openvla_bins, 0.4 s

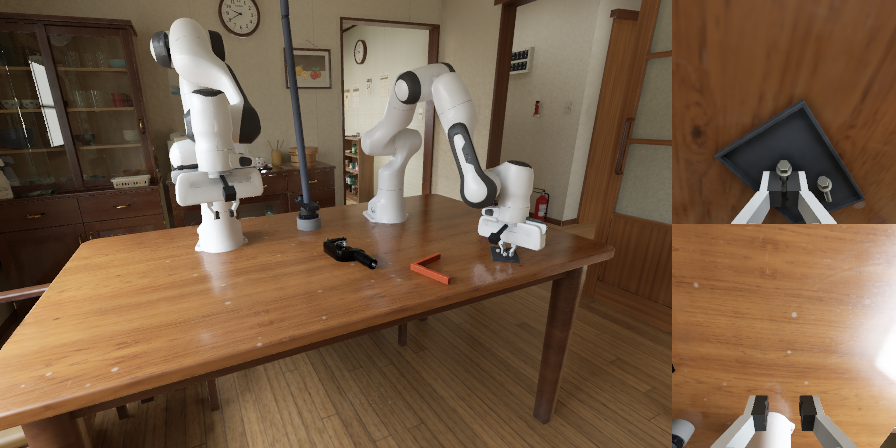R -277 -27 872, 3 95 31, -87 17 -45, 26. L 552 88 1133, 3 95 31, -61 -23 76, 4. Camera 1218, -3 -95 -30

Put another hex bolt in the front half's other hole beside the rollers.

128 128 128 128 128 128 81 128 127 128 128 128 128 60
